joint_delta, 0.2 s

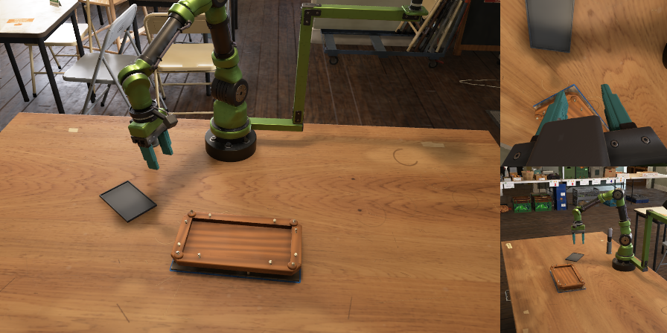R joints 33 8 0 114 -13 75 54, 292 -154 166, 0 16 -99, -93 37 6, 54. Camera 1165 121 830, -79 -4 -61, -6 100 1

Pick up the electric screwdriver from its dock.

R534474466498452523445503
